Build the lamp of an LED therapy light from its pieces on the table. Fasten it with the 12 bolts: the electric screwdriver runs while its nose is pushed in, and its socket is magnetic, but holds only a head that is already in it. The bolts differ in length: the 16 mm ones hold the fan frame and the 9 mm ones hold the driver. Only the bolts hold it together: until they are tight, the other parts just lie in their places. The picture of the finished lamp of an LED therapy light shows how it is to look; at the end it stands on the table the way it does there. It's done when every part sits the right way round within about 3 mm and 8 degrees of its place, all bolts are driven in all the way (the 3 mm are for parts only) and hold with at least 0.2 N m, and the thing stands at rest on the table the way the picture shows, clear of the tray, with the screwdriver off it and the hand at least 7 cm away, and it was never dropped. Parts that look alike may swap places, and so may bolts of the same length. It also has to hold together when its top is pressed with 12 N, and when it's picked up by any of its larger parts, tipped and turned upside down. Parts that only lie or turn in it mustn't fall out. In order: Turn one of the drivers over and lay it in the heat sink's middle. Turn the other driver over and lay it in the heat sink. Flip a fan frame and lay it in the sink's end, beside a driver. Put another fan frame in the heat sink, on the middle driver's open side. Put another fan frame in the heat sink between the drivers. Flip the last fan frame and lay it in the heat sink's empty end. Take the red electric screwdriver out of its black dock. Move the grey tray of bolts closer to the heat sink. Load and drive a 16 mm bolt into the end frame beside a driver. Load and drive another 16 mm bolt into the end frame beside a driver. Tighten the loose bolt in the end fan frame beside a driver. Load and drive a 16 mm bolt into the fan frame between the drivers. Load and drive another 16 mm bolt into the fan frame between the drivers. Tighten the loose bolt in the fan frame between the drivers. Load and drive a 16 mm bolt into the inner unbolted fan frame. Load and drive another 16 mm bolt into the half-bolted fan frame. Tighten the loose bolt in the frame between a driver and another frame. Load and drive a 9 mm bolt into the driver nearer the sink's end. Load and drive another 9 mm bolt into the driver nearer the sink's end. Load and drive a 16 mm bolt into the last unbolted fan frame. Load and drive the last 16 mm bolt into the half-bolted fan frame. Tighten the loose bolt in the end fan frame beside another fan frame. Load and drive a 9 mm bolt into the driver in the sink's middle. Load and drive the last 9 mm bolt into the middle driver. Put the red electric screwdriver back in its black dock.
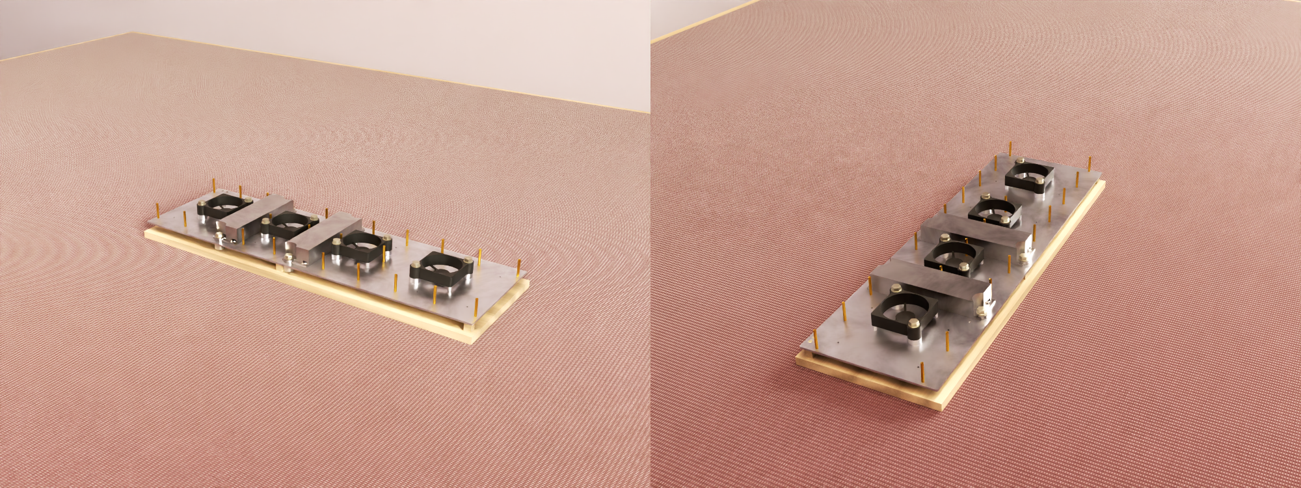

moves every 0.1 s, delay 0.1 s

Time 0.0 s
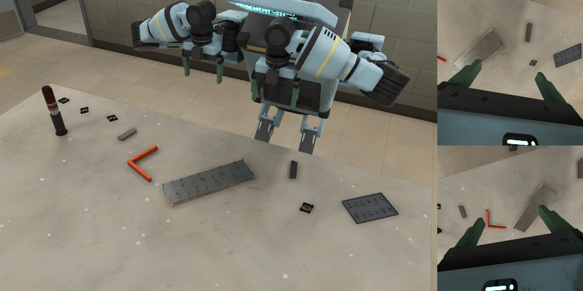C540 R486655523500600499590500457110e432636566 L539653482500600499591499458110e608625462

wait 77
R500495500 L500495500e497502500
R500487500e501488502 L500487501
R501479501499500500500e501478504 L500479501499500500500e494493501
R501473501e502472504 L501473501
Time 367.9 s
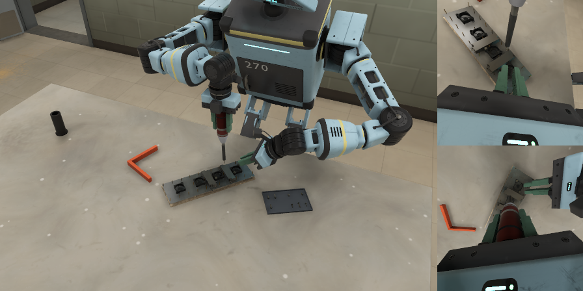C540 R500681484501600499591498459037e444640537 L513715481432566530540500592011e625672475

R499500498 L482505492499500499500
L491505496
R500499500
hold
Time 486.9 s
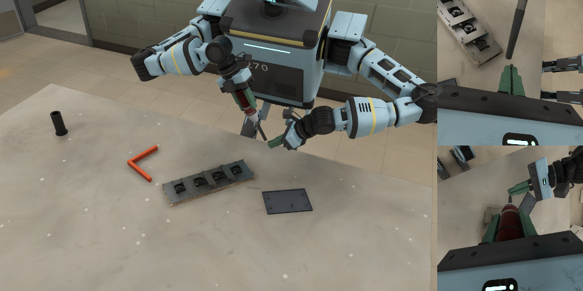C540 R524672504546586479570450449036e435654547 L543706498434569529541500591002e655654483

hold
hold
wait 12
L499500499
L498499497
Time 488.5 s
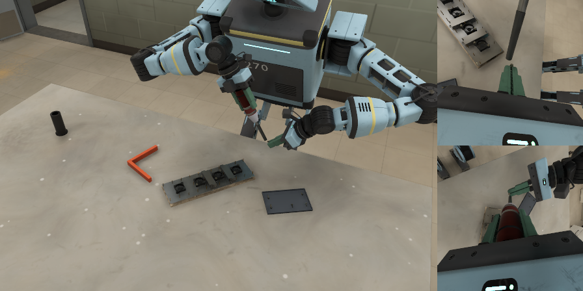C540 R524672504546586479570450449036e435654547 L543706497434569529540500591002e655654483

L498498496
L497497497
L497495498
L497495499
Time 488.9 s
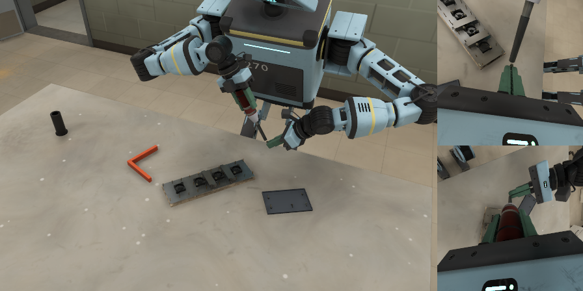C540 R524672504546586479570450449036e435654547 L541705496434569529540500591002e654654482

L498496501
L498496501
L498496501
L497495501
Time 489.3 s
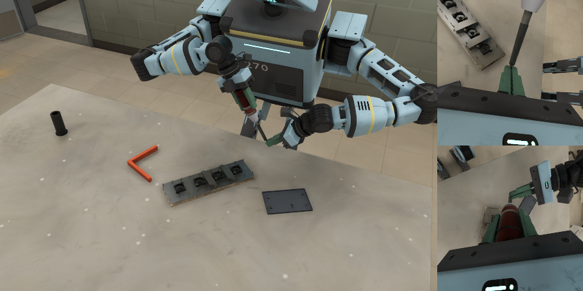C540 R524672504545586478570450449036e434654547 L541703496435570529540500591002e653653481

L497495501
L496494502
L496494502
L497494501
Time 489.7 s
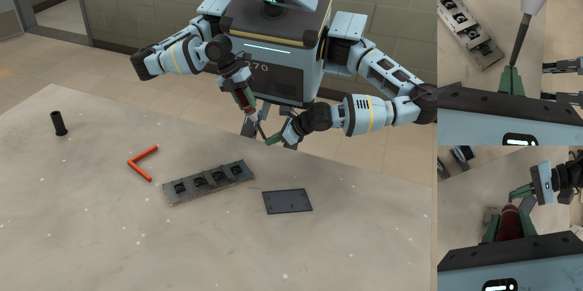C540 R524671504545586479571450449036e434653547 L540702496435570529540500592002e652653481

L498495501
hold
hold
hold
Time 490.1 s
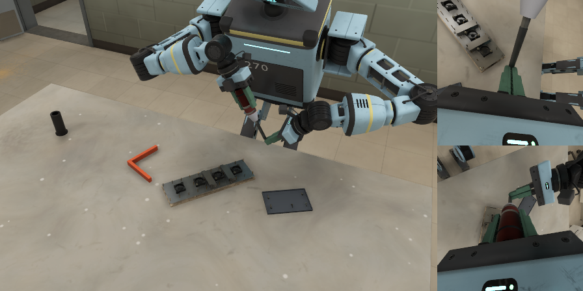C540 R524671504546586478570450450036e434653547 L540702496435570529540500591002e652653481

hold
L500500500
L501502500
L502503500
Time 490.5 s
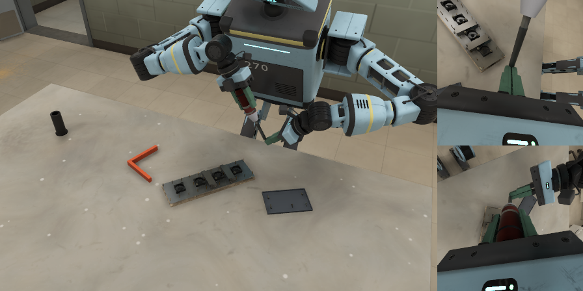C540 R524672504545587479571450449036e434653547 L540702496435570529541500591001e653653481

L502502500
L501502500
L500501500
hold
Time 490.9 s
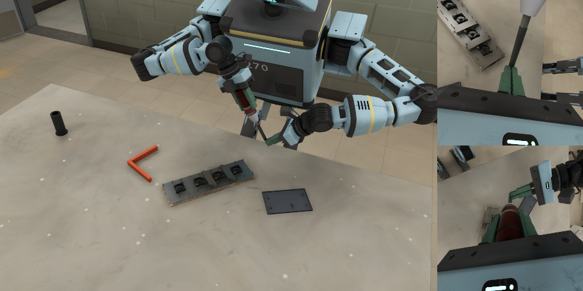C540 R524672504545586479571450449036e435654547 L540703496434569529540500591002e653654481

hold
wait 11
L500501500500500500514
L500501500500500500509
hold
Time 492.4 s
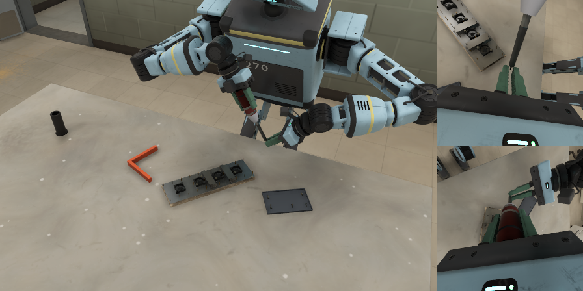C540 R524672504546586478570450449036e435654547 L540703496434569529540500591011e653654481

hold
R499499500 L501499499
R496497497500499502500 L505498496500499500500
R492497492501499505500 L506500492500497500500
R489502480503497509500 L493509489500491499500
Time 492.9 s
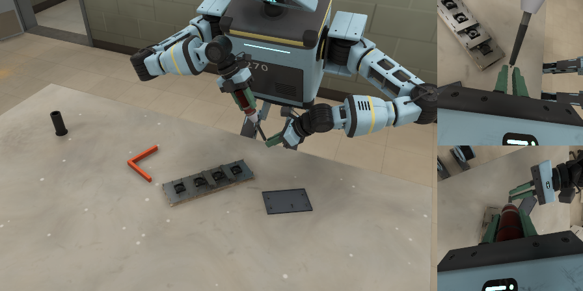C540 R523671503544587479572452450036e435652546 L542703495434569529539500592011e655653482

R486508469504495514500 L479519487500486499500
R483511462505494517500 L471524485500484501500e476513488
R483511460505494518500 L470523485500484502500
R484510460506494517500 L473520487500486502500
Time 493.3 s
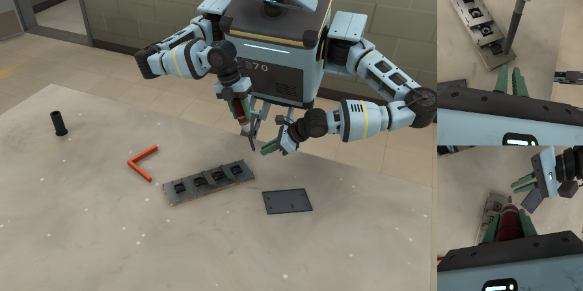C540 R516676489525596489584473453036e444646537 L532711489429569515520500598011e646659478

R485509462505495516500 L477516491500489502500
R486510469505496514500 L484513496500493501500
R489510477503496511500 L490509499
R493510487501497506500 L495505500
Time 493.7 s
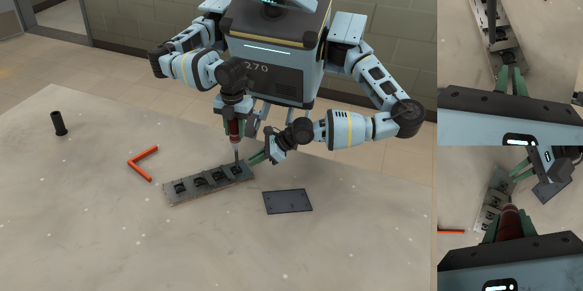C540 R510681474503600498591496458036e456641529 L524718486427568505507499600011e639666477

R497509495501499502500 L499502500
R499505499
hold
hold
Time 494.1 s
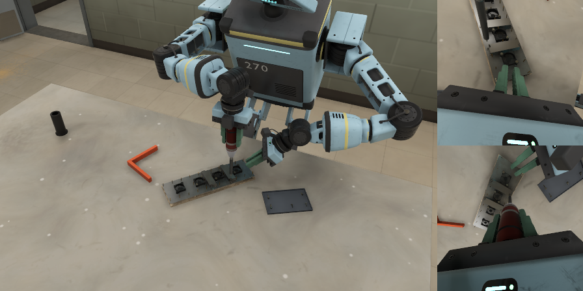C540 R509684472500600500591500459036e457642529 L523718486427568505507500600011e639666477

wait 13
R500499500500500501500
R500501500 L500502500499500500489
R500504500 L500506500
R500508500 L500510500
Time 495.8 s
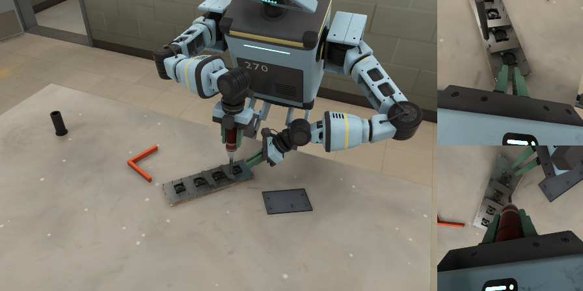C540 R509684472499600500591501459036e458642528 L523719486427568505507501600001e639667478

R500508500 L500510500
R500506500 L500509501500500501500
R500504501 L501509501
R500503501 L501507500
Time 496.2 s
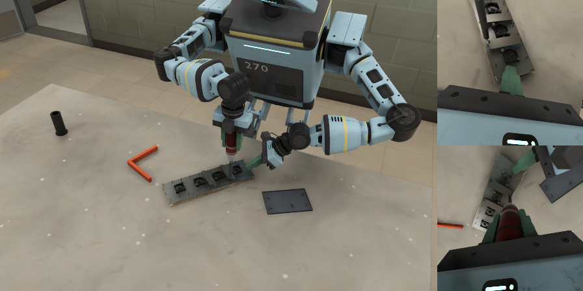C540 R509688472499600500591501459036e457644529 L523723486426567505507501600000e639670478

R500502500
R500501500
hold
R500500500
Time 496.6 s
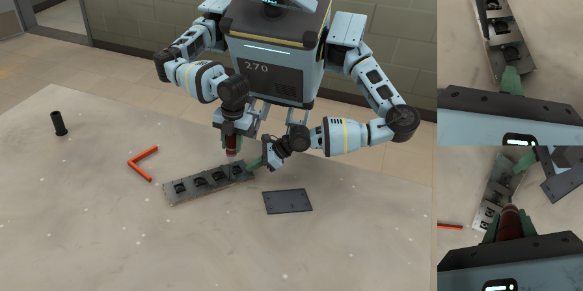C540 R509689472499600500591501459036e457645529 L523725486426567504507501600000e639670479

hold
hold
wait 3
L500501500
L500502500
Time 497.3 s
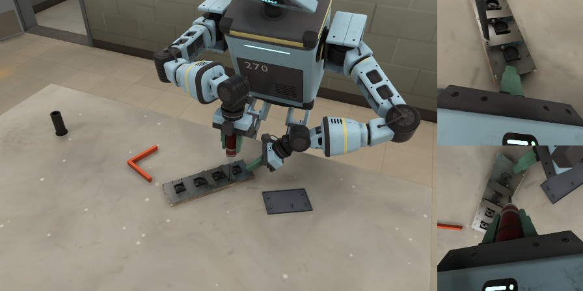C540 R509690472499600500591501459036e457645529 L523725486426567504507501600000e639670479

L500503501
L500504501
L500505500
hold
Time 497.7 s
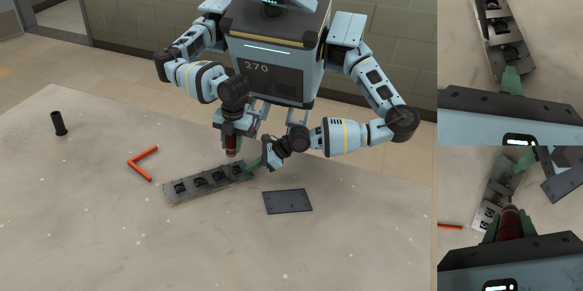C540 R509689472499600500591501459036e457645529 L523725486426567504507501600000e639670479

R500499500 L501505500
hold
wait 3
Le503519510
hold
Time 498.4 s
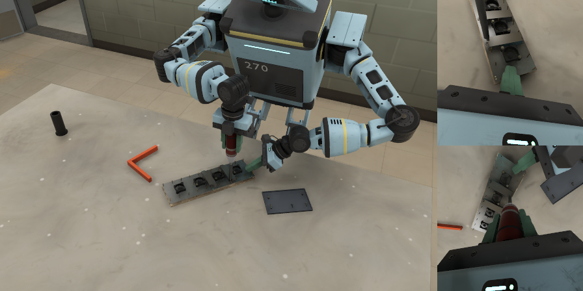C540 R509689472499600500591501459036e457645529 L523725486425566504507501600000e640673480

hold
L501504500
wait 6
L501505500
hold
hold
hold
hold
R501499500
hold
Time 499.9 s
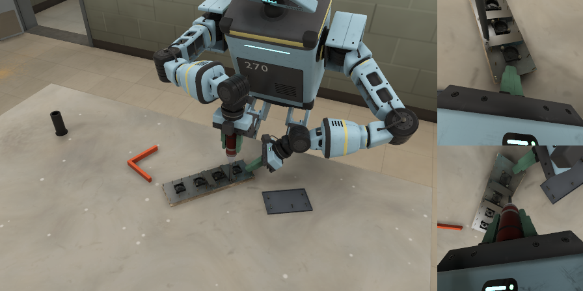C540 R509689472499600500591501459036e457645529 L523725486425566504507501600000e640675481

R501499500
R500500500
R500502500
R500503500
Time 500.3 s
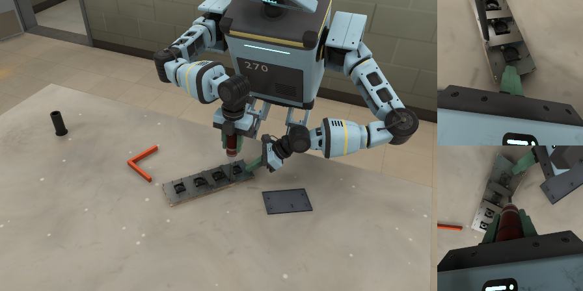C540 R509690472499600500591501459036e457645529 L523725486425566504507501600000e640675481

R500503500
R500503499
R500503499
R500499500 L501504500
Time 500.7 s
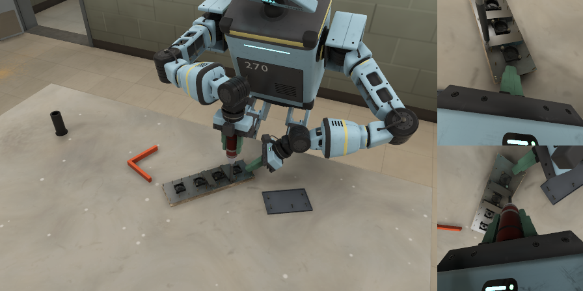C540 R509691472499600500591501459036e458645529 L523725486425566504507501600000e640675481

hold
hold
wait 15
R500500499
hold
